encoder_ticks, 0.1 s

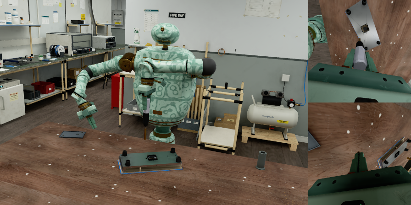R joints -13 73 -6 113 114 -72 17, 328 -344 861, 5 51 -86, -28 83 48, 2. L joints 110 15 -97 100 134 -103 17, 424 15 1068, 1 1 -100, 99 -15 0, 29. Torso joints 349. Base. Camera 1757 454 1515, -92 -27 -29, -30 95 5
1905,2881,1980,3336,3351,1232,2244,2,3295,2221,948,3186,3571,879,2240,29,349,0,0,2048

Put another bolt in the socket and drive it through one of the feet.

1953,2839,1931,3317,3433,1270,2395,0,3325,2152,956,3158,3605,882,2277,19,350,0,0,2048
